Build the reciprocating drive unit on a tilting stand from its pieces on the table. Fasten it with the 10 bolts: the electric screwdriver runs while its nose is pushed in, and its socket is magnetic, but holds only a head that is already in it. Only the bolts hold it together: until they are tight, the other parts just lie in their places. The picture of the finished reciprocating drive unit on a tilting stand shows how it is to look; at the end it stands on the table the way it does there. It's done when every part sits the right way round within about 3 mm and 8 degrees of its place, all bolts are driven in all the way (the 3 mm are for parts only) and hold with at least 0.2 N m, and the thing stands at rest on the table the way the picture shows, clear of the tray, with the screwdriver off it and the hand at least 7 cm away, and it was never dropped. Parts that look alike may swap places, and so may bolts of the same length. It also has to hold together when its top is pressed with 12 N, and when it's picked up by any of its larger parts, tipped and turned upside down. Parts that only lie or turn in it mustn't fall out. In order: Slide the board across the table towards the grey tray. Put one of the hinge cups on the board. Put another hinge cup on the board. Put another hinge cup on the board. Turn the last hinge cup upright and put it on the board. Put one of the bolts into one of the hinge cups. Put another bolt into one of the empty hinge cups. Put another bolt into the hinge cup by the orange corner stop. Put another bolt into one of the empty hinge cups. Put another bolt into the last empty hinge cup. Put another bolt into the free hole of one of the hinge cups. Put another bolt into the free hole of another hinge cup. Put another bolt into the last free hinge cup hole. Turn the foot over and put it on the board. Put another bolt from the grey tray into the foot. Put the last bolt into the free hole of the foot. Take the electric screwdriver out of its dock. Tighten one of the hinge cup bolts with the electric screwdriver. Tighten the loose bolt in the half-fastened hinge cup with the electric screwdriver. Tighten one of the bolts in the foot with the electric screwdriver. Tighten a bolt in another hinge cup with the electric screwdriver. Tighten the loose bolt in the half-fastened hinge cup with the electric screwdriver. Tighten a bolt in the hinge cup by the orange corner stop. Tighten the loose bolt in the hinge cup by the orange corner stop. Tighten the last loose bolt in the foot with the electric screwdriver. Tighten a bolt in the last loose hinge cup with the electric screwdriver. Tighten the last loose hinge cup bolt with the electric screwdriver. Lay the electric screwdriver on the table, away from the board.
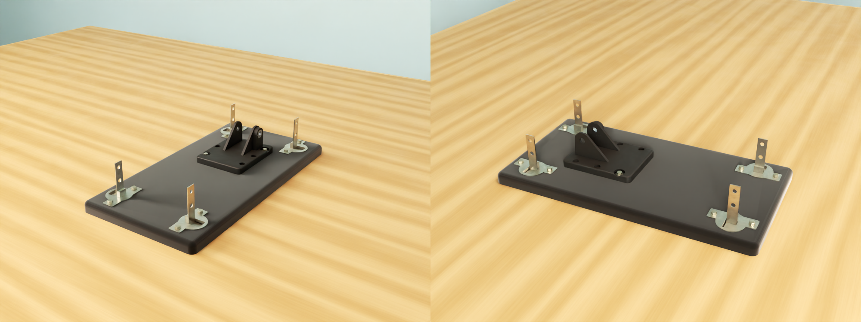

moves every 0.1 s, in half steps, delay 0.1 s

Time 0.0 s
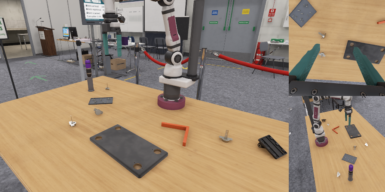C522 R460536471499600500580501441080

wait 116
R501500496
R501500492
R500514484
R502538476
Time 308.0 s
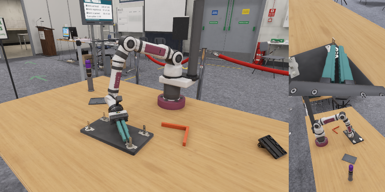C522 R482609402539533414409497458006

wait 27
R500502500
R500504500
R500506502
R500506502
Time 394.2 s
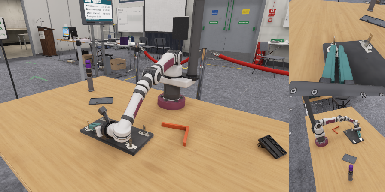C522 R440610428434533567571499570006

R500506500
hold
hold
hold
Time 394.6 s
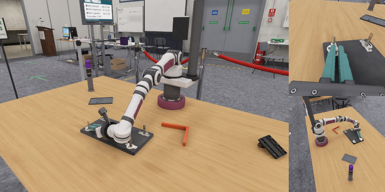C522 R440611428434533567571499570006

hold
hold
hold
hold
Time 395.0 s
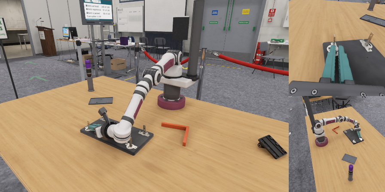C522 R440611428434533567571499570006

hold
hold
hold
hold
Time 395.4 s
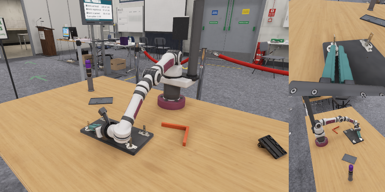C522 R440611428434533567571499570006

hold
hold
hold
hold
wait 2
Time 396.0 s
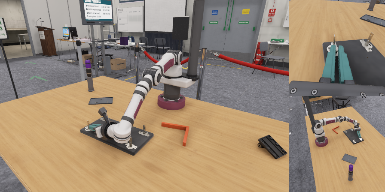C522 R440611428434533567571499570006

hold
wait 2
R500502500
R500504500
R500504500
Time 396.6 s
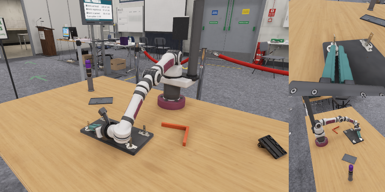C522 R440611428434533567571499570006

R500504500
R500506500
hold
hold
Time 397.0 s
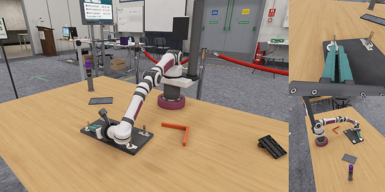C522 R440612428434533567571499570006

hold
hold
hold
hold
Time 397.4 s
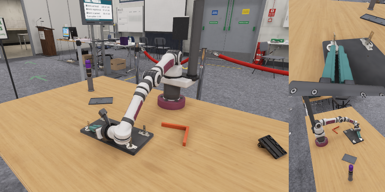C522 R440612428434533567571499570006

hold
hold
hold
hold
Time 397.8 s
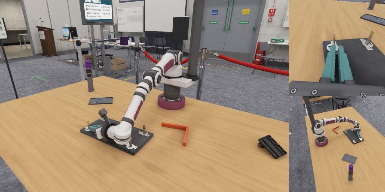C522 R440612428434533567571499570006

hold
hold
hold
hold
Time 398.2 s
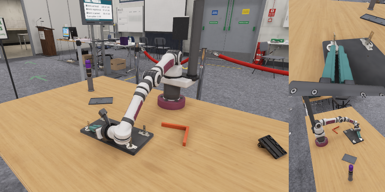C522 R440612428434533567571499570006

hold
hold
hold
hold
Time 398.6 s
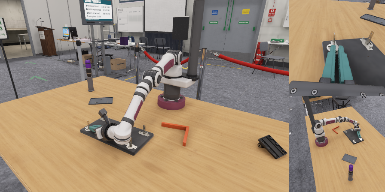C522 R440612428434533567571499570006

hold
hold
hold
hold
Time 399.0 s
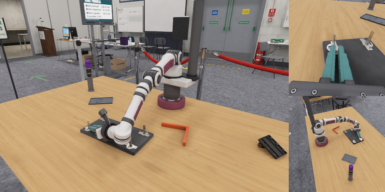C522 R440612428434533567571499570006

hold
hold
hold
hold
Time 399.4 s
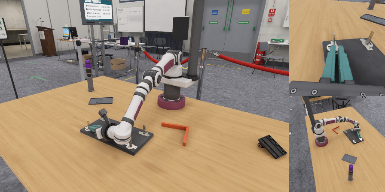C522 R440612428434533567571499570006

hold
hold
hold
hold
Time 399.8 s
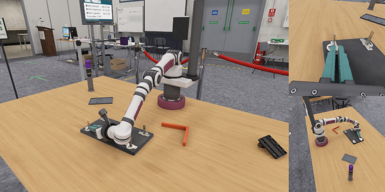C522 R440612428434533567571499570006

hold
hold
hold
hold
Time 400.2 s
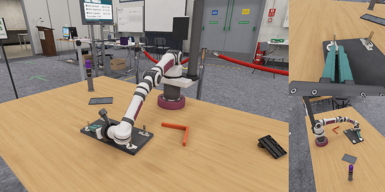C522 R440612428434533567571499570006

hold
hold
hold
hold
